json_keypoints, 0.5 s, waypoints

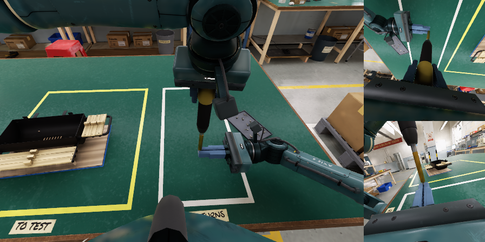R 394 -79 78, 1 100 3, 100 -1 -1, 2. L 401 -71 266, 42 -8 -91, 18 98 0, 35. Base. Camera 111 -5 492, 70 -4 -71, -6 -100 0
{"right": {"points": [393.2, -198.7, 73.5, 383.5, -78.6, 77.7, 405.3, -78.8, 77.5]}, "left": {"points": [351.6, -61.7, 374.8, 406.5, -43.9, 266.0, 396.5, -98.3, 266.1]}, "base": [0.0, 0.0, 0.000]}

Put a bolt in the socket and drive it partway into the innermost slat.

{"right": {"points": [393.4, -195.5, 78.0, 384.6, -75.4, 79.9, 404.6, -75.6, 79.7]}, "left": {"points": [351.4, -61.8, 375.3, 402.9, -61.1, 266.5, 399.3, -80.9, 266.5]}, "base": [0.0, 0.2, 0.000]}
